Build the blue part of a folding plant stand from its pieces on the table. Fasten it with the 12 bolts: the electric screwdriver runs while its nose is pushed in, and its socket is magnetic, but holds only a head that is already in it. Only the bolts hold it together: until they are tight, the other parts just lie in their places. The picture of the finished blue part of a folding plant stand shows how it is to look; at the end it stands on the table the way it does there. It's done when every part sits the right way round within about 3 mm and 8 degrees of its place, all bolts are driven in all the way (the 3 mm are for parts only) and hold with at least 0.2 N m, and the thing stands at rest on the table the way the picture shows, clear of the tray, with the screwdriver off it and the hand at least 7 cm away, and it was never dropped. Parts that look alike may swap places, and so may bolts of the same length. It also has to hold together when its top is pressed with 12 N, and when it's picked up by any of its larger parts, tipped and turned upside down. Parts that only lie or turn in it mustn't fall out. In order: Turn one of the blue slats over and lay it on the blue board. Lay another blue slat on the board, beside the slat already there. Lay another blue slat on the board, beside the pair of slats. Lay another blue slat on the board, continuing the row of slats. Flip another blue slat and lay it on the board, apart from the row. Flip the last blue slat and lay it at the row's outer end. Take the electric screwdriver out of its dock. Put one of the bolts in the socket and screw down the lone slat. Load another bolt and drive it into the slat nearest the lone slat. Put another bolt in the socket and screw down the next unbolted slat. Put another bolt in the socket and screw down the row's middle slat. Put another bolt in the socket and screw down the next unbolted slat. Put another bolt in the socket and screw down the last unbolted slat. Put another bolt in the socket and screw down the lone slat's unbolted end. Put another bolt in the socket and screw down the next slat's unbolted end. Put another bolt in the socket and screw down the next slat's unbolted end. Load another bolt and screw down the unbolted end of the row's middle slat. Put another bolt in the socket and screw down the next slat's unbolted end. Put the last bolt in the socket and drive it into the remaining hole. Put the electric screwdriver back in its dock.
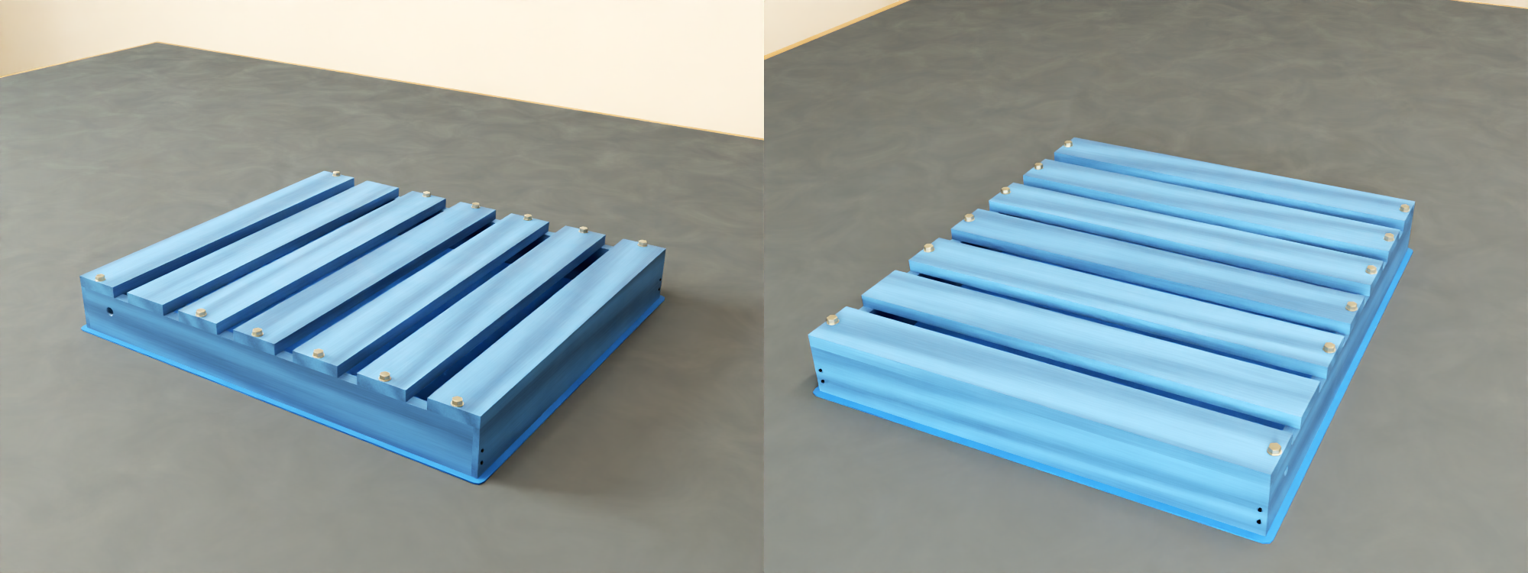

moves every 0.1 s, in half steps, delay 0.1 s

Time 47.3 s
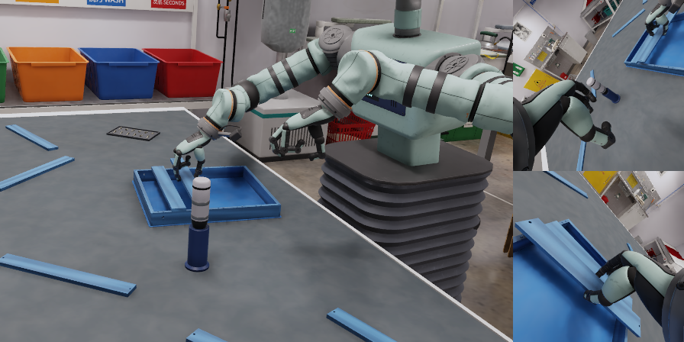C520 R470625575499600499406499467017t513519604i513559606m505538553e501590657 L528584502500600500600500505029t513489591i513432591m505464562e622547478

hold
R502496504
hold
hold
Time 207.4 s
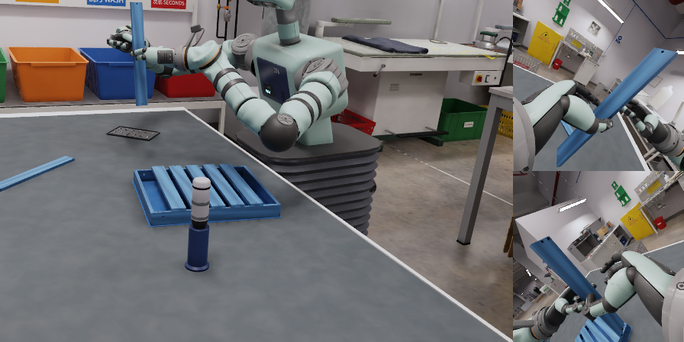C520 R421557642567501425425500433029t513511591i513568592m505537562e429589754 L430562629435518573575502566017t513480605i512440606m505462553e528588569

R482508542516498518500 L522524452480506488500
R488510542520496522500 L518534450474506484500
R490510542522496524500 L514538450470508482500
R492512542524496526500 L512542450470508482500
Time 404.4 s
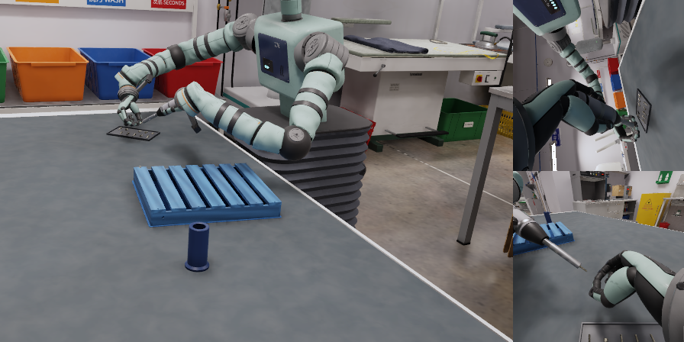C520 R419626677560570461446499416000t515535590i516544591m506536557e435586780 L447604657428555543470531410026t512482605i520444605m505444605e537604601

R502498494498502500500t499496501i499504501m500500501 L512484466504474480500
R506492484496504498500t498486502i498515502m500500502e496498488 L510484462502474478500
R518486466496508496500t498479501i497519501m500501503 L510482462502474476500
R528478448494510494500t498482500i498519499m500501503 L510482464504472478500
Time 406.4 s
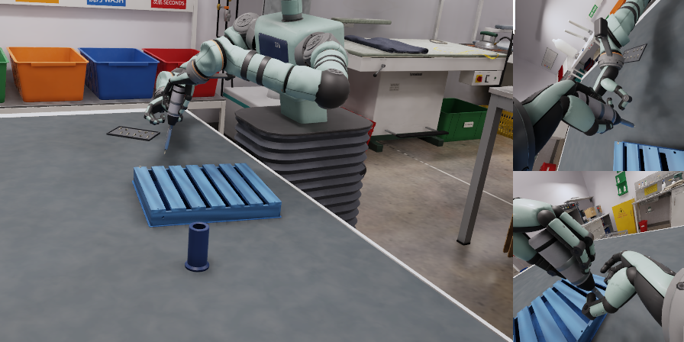C520 R452603615555540427420500439028t513511590i513568591m506536562e445599734 L456592613484599499584513447026t512482604i520444605m505444605e551562580

L506490470502476480500
L506496476500480484500
L504502484500486488500
L502508492
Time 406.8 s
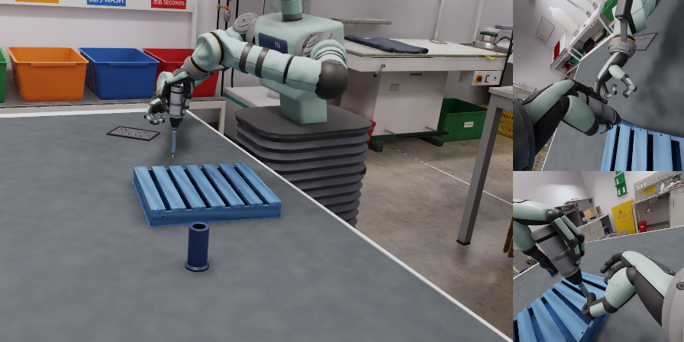C520 R452604615555540427420499440028t513511590i513568591m506536562e446600734 L458592607497600499592502461026t511482604i520444605m505444605e550558579

L502508498500498498500
L502506502
hold
hold
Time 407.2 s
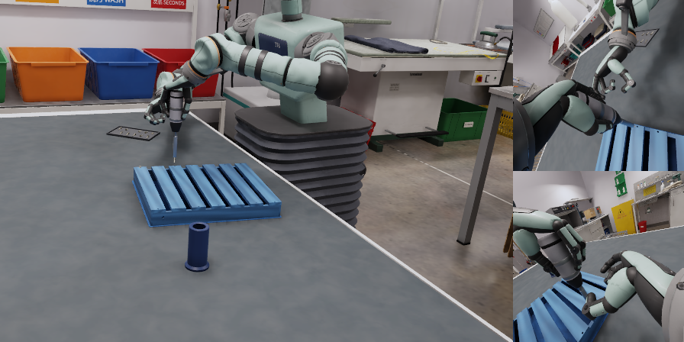C520 R452604615555540427420499440028t513511590i513568591m506536562e446600734 L458594606498600499592501461026t511482604i520444605m505444605e550559580

hold
hold
Lt504474492
hold
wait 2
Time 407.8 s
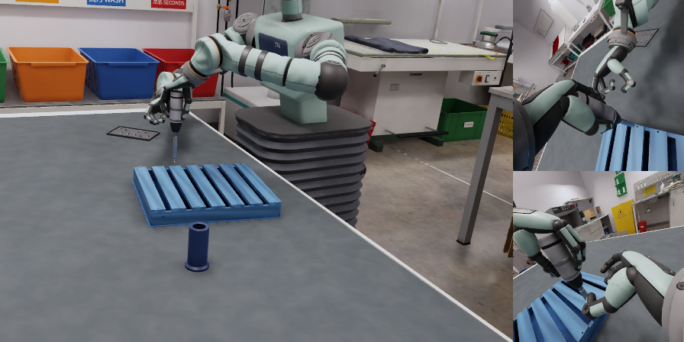C520 R452604615555540427420499440028t513511590i513568591m506536562e446600734 L458594606498600499592501461026t512482605i520444605m505444605e550559580

hold
Lt502474492
hold
hold
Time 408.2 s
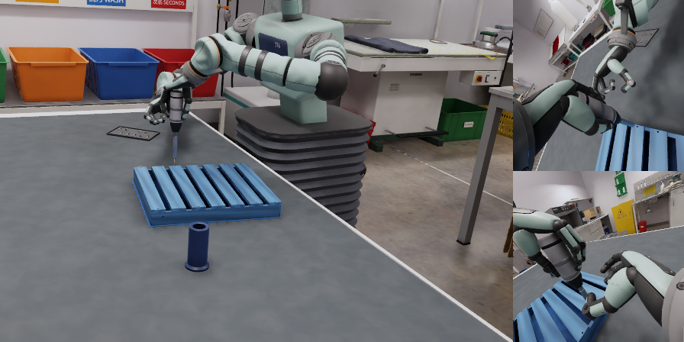C520 R452604615555540427420499440028t513511590i513568591m506536562e446600734 L458594606498600499592501461026t512482605i520444605m505444605e550559580

hold
L502496502
L502500502
L502502504
L502504504
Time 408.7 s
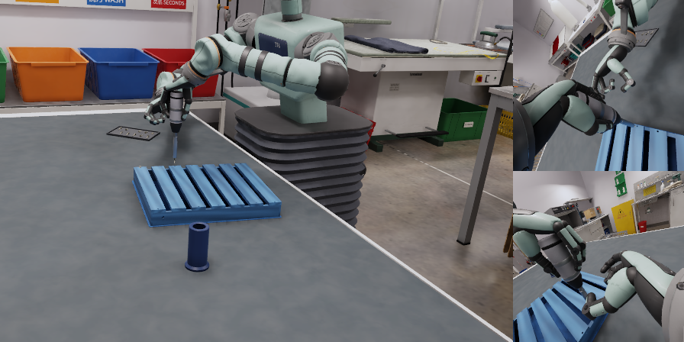C520 R452604615555540427420499440028t513511590i513568591m506536562e446600734 L458595606498600499592501461026t512482605i520444605m505444605e550559580

L504504504
L504502504
L502500504
hold
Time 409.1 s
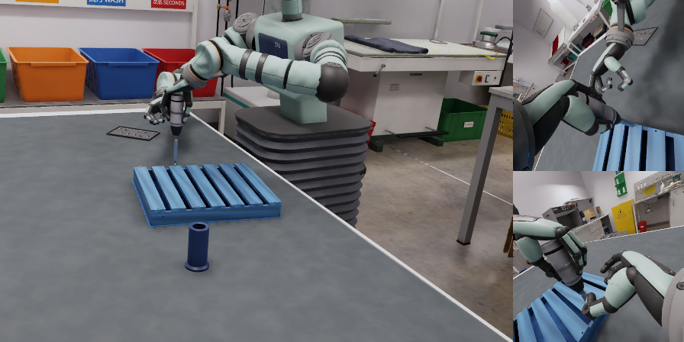C520 R452604615555540427420499440028t513511590i513568591m506536562e446600734 L458597607498600499592501461026t512482605i520444605m505444605e551560580

hold
hold
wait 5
L500498504
L500502506
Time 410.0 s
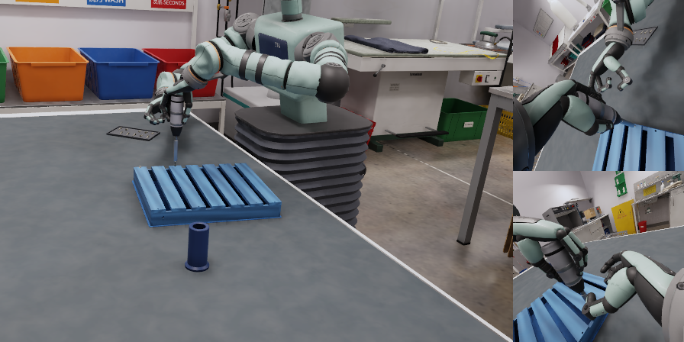C520 R452604615555540427420499440028t513511590i513568591m506536562e446600734 L458597607498600499592501461026t512482605i520444605m505444605e551560580

hold
L502498502
hold
hold
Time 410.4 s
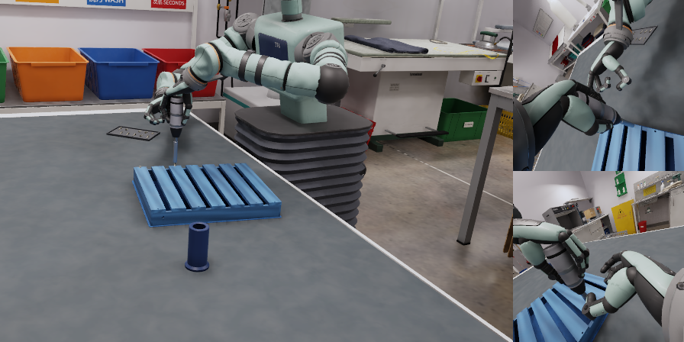C520 R452604615555540427420499440028t513511590i513568591m506536562e446600734 L458598607498600499592501461026t512482605i520444605m505444605e551560580

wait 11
R502496502
R506500496
R510504490
R518508484 L502498504
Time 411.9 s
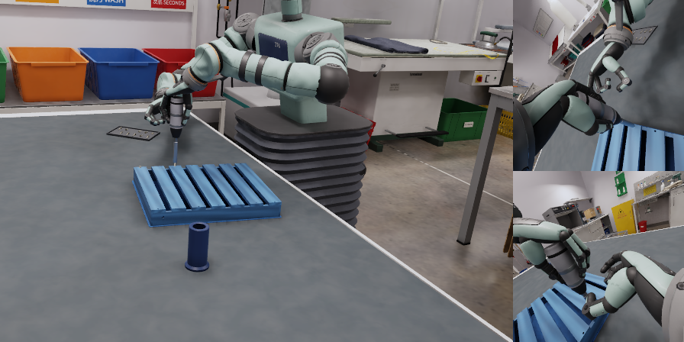C520 R453604613555540427420499440028t513511590i513568591m506536562e447600732 L458598607498600499592501461026t512482605i520444605m505444605e551560580

R524512476 L502500504
R524514474 L502500504
R522512476 L502500502498498500500
R518508482
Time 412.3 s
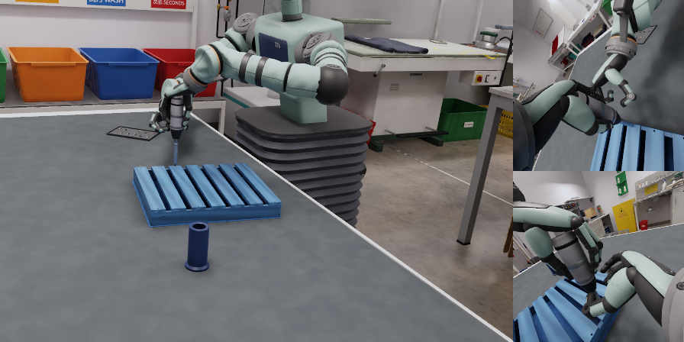C520 R458608607555540427420499440028t513511590i513568591m506536562e451602726 L458599607498600499592501462026t512482604i520444605m505444605e551561580

R514504488 L502496504
R508502494
R506500498
hold
